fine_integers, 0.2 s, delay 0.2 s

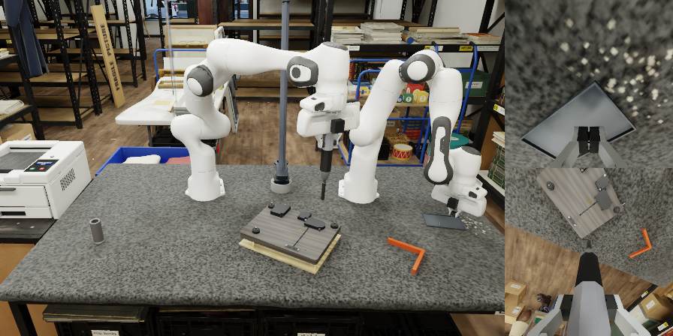R 529 106 456, 3 1 -100, -42 91 0, 32. L 259 700 39, 0 0 -100, 76 64 0, 2. Camera 1585 -91 879, -90 -3 -44, -3 100 0
52903,10582,45568,-6741,30315,110,3233,25871,69993,3918,13244,28465,67,185

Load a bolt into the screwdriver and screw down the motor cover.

52941,10573,45710,-6739,30307,120,2234,31941,65456,8325,13567,26940,-987,283
